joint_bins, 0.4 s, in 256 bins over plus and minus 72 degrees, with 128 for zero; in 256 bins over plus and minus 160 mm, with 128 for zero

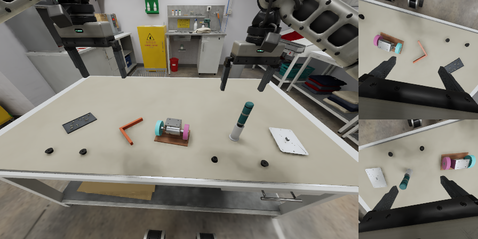R joints 96 33 -68 83 -88 115 -129, 487 -180 295, 0 0 -100, 0 100 0, 110. L joints 109 43 -81 81 -79 114 -138, 478 249 334, 0 0 -100, 0 100 0, 110. Torso joints 351. Base. Head 3 42. Camera 124 4 471, 75 3 -67, 5 -100 0

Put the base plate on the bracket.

128 128 128 128 128 128 128 255 128 128 128 128 128 128 128 255 128 163 128 128 128 128
